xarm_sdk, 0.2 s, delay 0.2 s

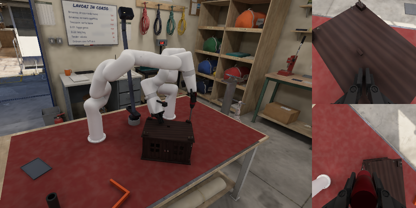R 438 196 363, 22 22 -95, 70 -72 -1, 36. L 347 19 204, 58 10 -81, 17 -99 0, 7. Camera 1110 -556 762, -74 52 -42, 55 83 5
right.set_servo_cartesian([438.3, 196.5, 363.3, -179.7, -18.2, 44.1])
right.set_gripper_position(348)
left.set_servo_cartesian([346.9, 18.5, 204.3, 179.8, -36.1, 10.0])
left.set_gripper_position(68)

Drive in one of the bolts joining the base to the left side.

right.set_servo_cartesian([438.3, 196.7, 354.0, -179.8, -18.2, 44.2])
right.set_gripper_position(255)
left.set_servo_cartesian([347.7, 20.4, 199.4, 180.0, -36.0, 10.0])
left.set_gripper_position(81)
